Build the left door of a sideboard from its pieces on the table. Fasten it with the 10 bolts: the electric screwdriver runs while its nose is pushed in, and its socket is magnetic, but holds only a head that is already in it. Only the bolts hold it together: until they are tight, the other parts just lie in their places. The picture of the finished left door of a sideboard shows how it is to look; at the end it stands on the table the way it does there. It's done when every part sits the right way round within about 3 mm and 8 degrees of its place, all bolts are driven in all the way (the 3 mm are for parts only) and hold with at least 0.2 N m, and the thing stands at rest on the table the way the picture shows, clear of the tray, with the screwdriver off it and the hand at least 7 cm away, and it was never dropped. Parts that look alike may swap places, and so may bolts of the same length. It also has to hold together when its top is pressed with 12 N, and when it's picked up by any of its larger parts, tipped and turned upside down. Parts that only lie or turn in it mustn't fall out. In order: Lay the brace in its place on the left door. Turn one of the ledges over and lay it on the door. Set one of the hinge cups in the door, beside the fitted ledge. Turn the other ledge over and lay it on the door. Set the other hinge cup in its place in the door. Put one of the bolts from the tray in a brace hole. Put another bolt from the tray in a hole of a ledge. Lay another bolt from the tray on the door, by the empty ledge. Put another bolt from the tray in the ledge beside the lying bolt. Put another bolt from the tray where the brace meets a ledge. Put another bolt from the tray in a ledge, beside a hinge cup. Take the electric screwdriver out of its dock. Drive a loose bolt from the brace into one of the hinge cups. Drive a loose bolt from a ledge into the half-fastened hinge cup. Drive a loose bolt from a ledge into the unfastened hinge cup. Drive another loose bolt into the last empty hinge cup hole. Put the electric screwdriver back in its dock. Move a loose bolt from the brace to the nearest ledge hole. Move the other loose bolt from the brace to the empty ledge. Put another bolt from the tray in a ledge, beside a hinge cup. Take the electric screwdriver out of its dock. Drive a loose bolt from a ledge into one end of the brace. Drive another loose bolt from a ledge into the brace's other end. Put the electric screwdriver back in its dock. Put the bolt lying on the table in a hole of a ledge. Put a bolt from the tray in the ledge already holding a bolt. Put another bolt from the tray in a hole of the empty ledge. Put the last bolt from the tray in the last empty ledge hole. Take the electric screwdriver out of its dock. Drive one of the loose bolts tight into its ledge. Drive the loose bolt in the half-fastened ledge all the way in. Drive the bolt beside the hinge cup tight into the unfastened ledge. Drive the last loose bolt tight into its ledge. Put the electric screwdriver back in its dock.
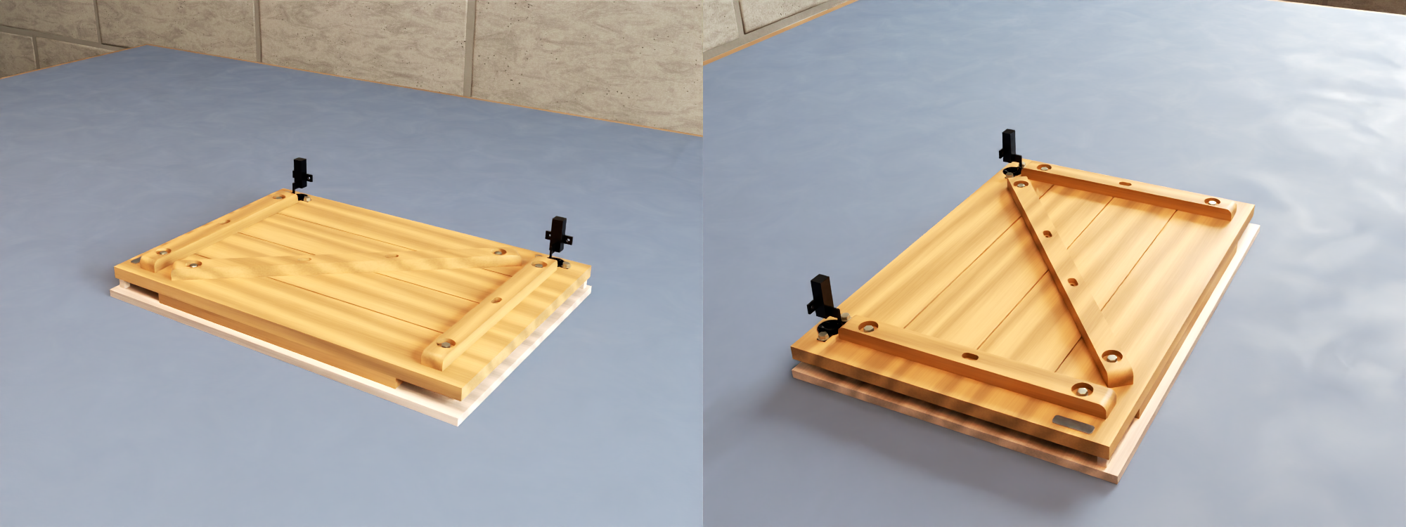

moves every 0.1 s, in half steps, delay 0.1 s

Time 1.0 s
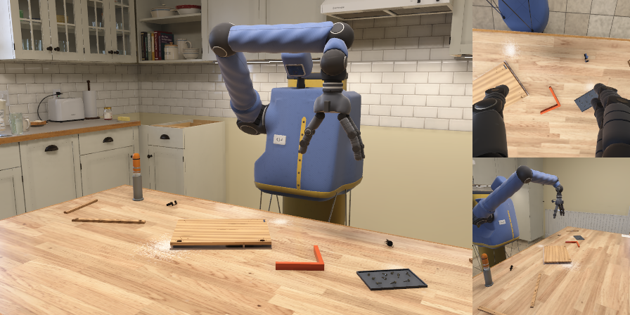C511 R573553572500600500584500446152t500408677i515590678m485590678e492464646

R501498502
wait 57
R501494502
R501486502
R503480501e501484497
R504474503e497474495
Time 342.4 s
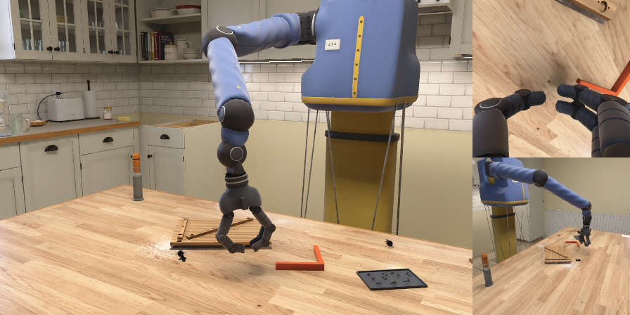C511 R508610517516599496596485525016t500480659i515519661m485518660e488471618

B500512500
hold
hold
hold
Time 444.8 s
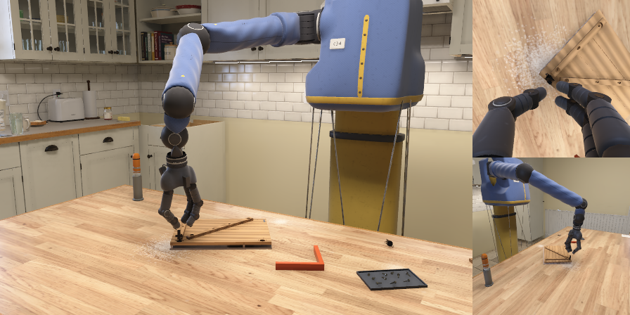C511 R459603556503599513575489565016t500480676i515518678m485518678e465465640

hold
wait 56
R504488503
R504476503
R503464501
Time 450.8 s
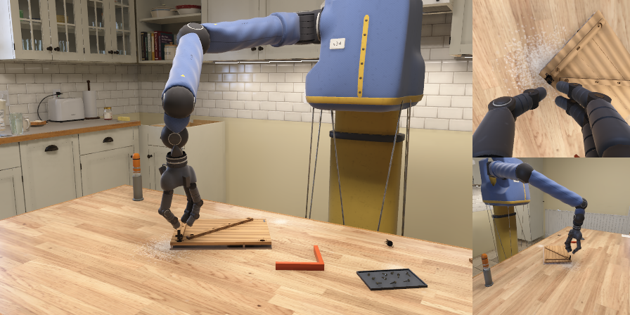C511 R459603556503599513575489565016t500480676i515518678m485518678e465464641

R506458499
R504462500
R503470501
R503482501
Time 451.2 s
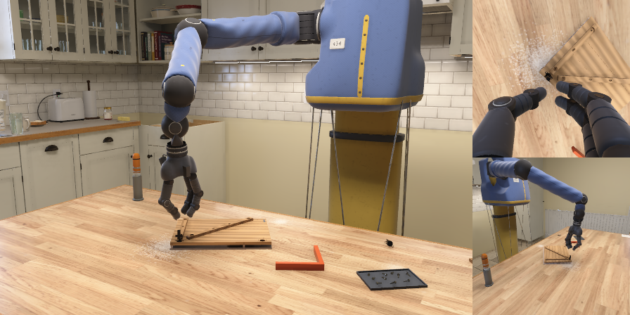C511 R460595556503599513575489565016t500480676i515518678m485518678e463460642

hold
hold
hold
R503496501
hold
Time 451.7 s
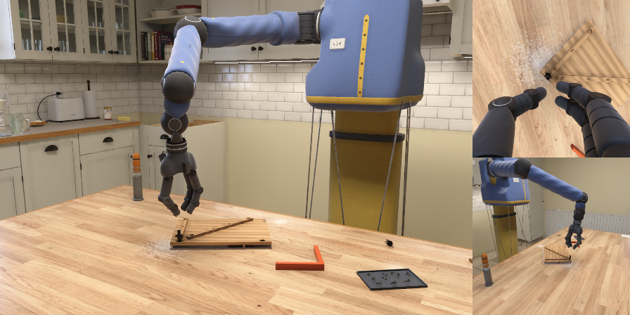C511 R459593556503599513575489565016t500480676i515518678m485518678e463459642

hold
B500502500
B500509500
B500518500
B500527499
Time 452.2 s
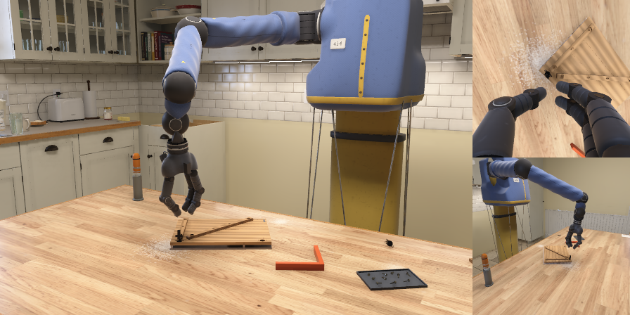C511 R461593555503599513575489565016t500480676i515518678m485518678e465459641

B500536499
B500544500
B500551500
B500557500
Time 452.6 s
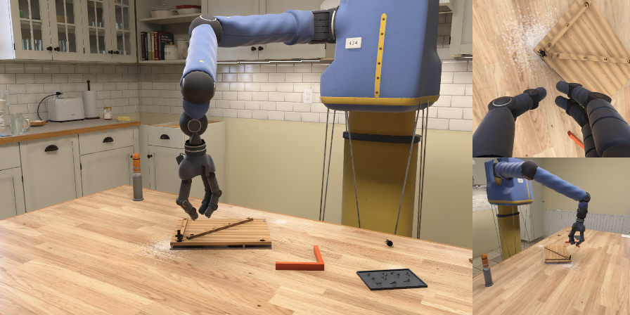C511 R476593545503599513575489565016t500480676i515518678m485518678e478459633

B500562500
B500566499
B500568499
B500568500
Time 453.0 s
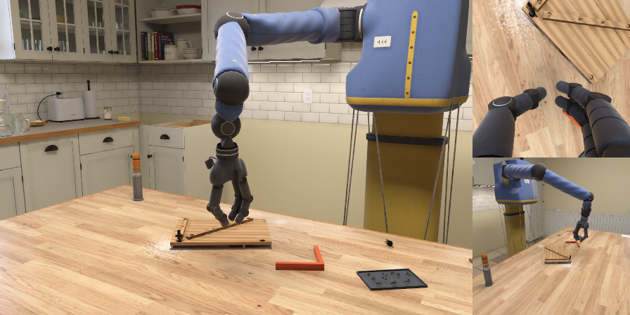C511 R499593531503599513575489565016t500480676i515518678m485518678e500459619

B500568500
B500565500
B500562500
B500558500
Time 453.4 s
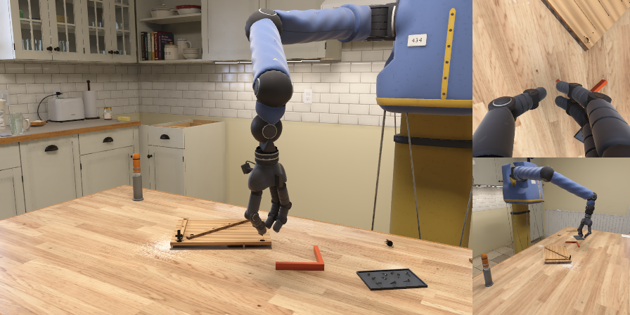C511 R524593515503599513575489565016t500480676i515518678m485518678e524459604

B500550499
B500543500
B500536500
B500527500
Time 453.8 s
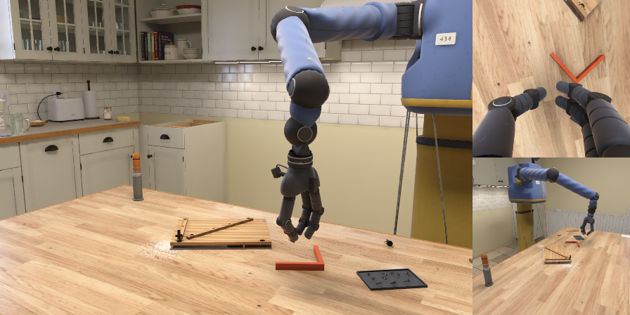C511 R541593503503599514575489565016t500480676i515518678m485518678e543459592

B500518500
B500508500
hold
hold
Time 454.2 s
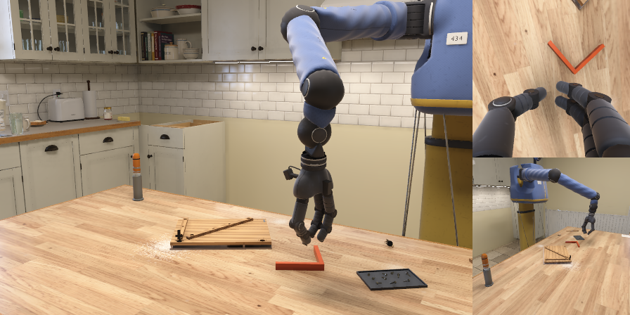C511 R547593500503599514575489565016t500480676i515518678m485518678e550459587

hold
hold
hold
hold
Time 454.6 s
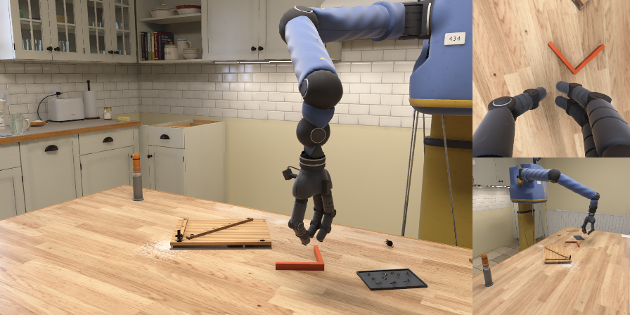C511 R547593500503599513576489565016t500480676i515518678m485518678e551459587

hold
hold
hold
hold
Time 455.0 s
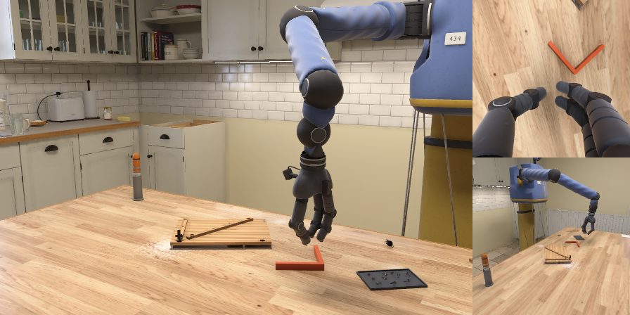C511 R547593500503599513576489565016t500480676i515518678m485518678e551459587

hold
hold
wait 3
R503490501t500493500i500507500m500507500
R504476500t500485500i500515500m500515500
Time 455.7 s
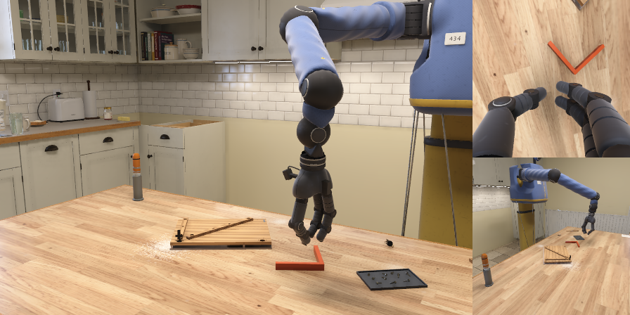C511 R547593500503599513576489565016t500480676i515518678m485518678e551459587

R513470500t500478500i500523500m500523500
R533478504499502503500t500475500i500526500m500526500
R555490508499506503500t500473500i500528500m500528500
R574498510498512505500t500473500i500528499m500528500
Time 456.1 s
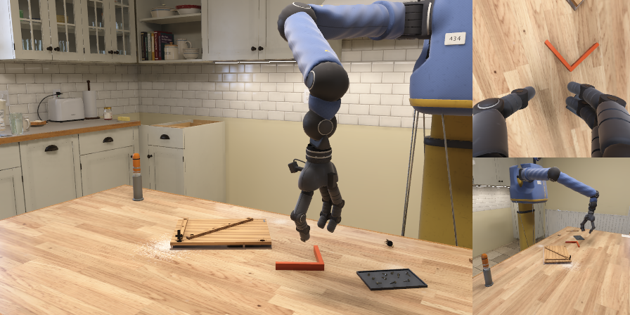C511 R551589501502599513576490564066t500454677i515543679m485543678e549456588

R587506508497516508500t500475500i500528499m500528500
R595510507495516509500t500473499i500528499m500527499
R596514508495516507500t500480500i500516500m500517500e511508486
R597514510496516506500i500511500m500512500e517490476
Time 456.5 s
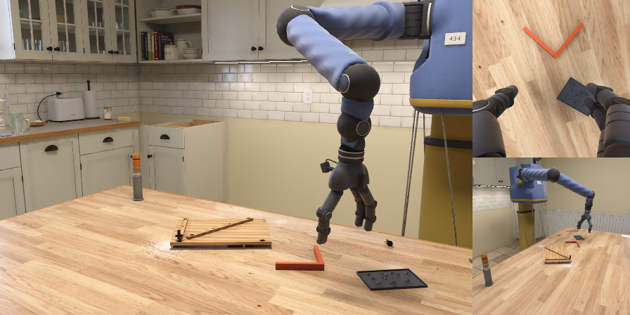C511 R570591502497599510584497554135t500421677i515578678m485578678e549458589

R597512510496514506500i500505500m500505500
R596512513496514504500t500498500
R594510509496516504500t500499500e520518477
R597514510496516506500
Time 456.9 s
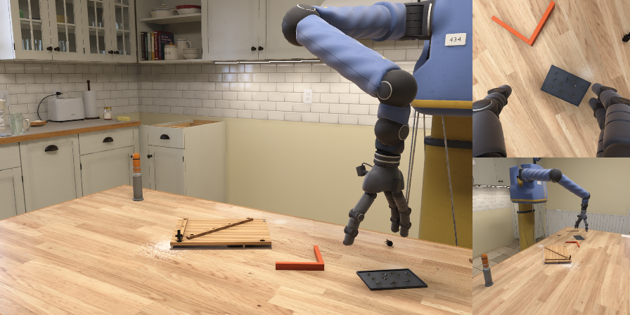C511 R590594504494600507590503544150t500413677i515586678m485585678e552458585

R597514508495514507500
R596514504494514505500
R594514505496516504500
R596514508496514504500e543524461
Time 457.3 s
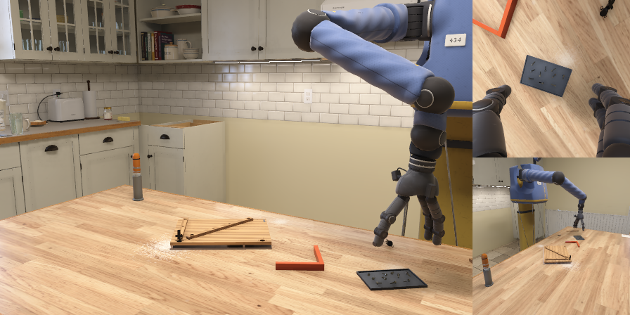C511 R608597505490599504594508534151t500413677i515586678m485585678e558463578

R598514509495514507500e554496447
R600514508495516507500e560492441
R600516508494516505500
R592512510494514505500e553520458
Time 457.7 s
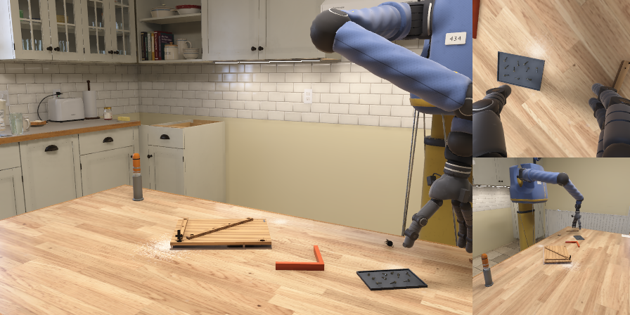C511 R632601507485599501597515521151t500413677i515586678m485585678e570464566

R580512512494512505500e557500454
R556510510496510504500e548486463
R539508507496508502500
R529510505
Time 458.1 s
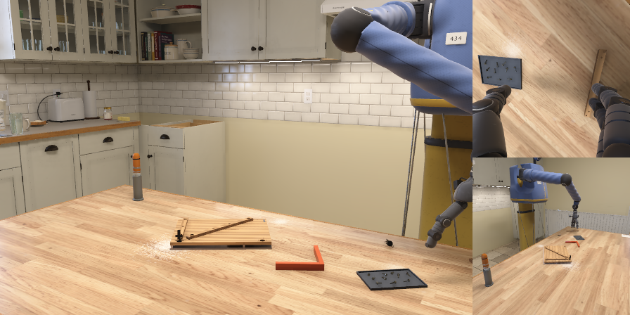C511 R647604509481598498598519511151t500413677i515586678m485585678e582465557

R525516505
R514518502
R506520499
R504510498
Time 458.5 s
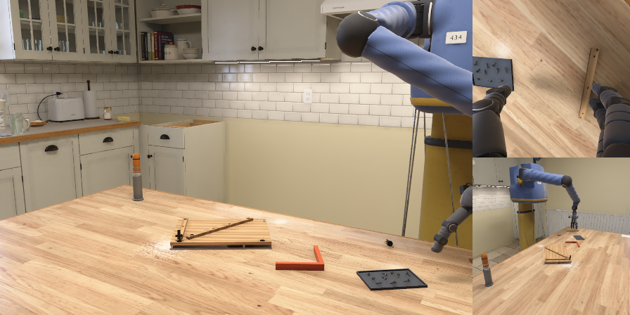C511 R651608510481598498598519510151t500413677i515586678m485585678e586468555

hold
hold
hold
hold
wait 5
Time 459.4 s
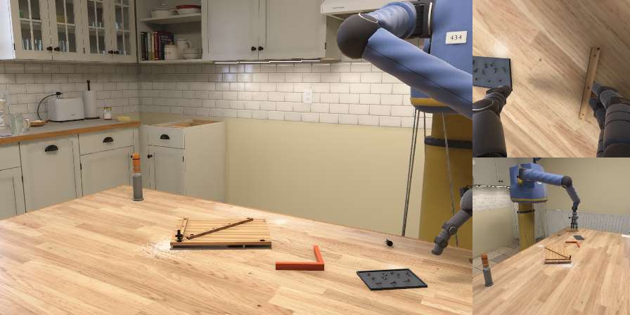C511 R651609509481598498598519510151t500413677i515586678m485585678e586469555

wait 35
R503502501
R501510502
R501518502
R501520502e504512498
R499518503
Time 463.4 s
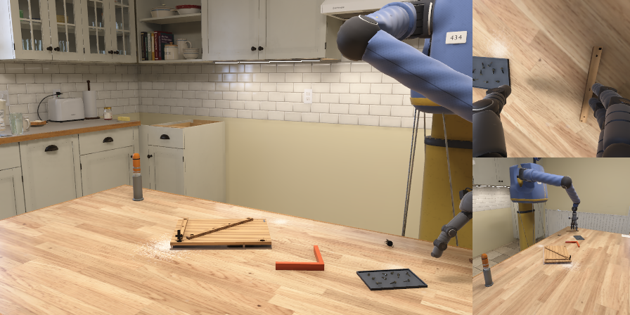C511 R651612509481598498598519510151t500413677i515586678m485585678e587471555

R501508502
hold
hold
hold
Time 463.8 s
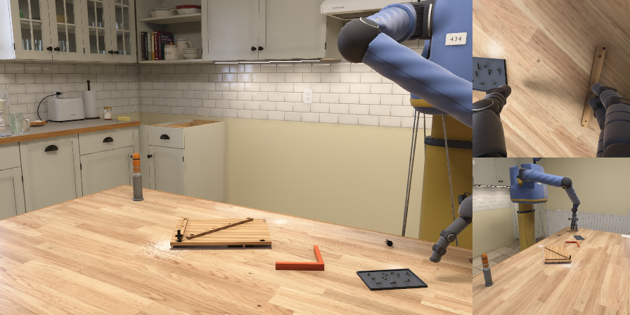C511 R651614510481598498598519510151t500413677i515586678m485585678e587472555

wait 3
R503500501
R503502501
R503504501
R503504501
R501504502
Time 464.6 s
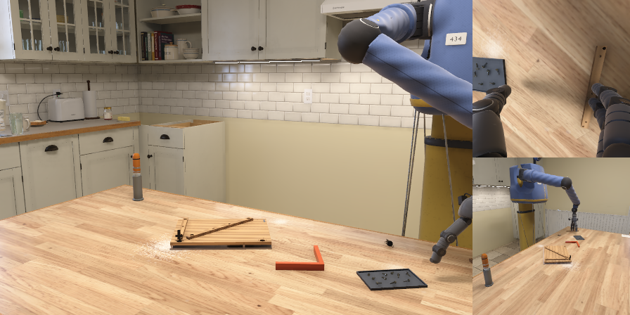C511 R651615510481598498598519510151t500413677i515586678m485585678e587473555

R501502502
R503498501
hold
hold
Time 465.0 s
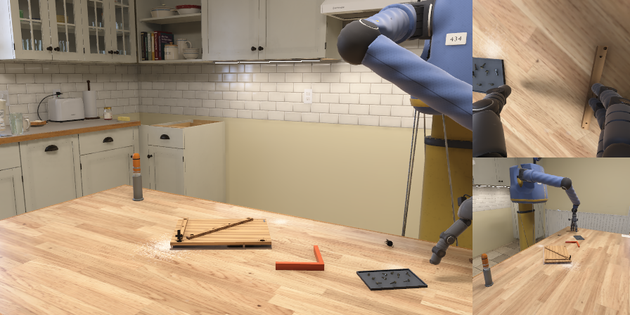C511 R650616510482598498598518510151t500413677i515586678m485586678e587473555

Ri500499500
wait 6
R504502500
R506504499
R509502500
R512502501i500501500m500501499
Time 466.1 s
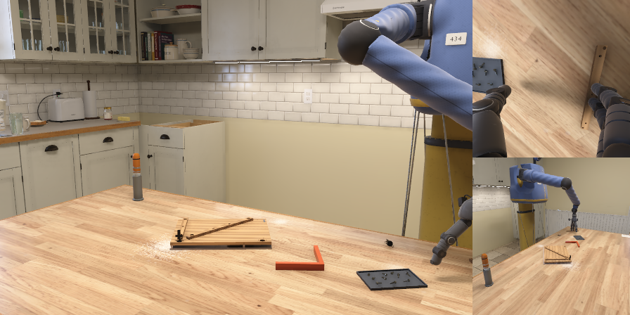C511 R651616510482598498598518510150t500413677i515585678m485585678e587473555

R514502502m500501499
R514502502
R513504503
R513506503m500501500
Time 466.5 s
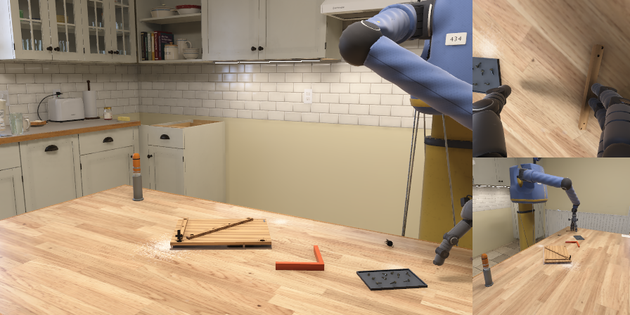C511 R653617510482598498598518510151t500413677i515586678m485586678e588474554

R511506504
R508504503i500499500
R510502502m500499501
R512500501m500498501
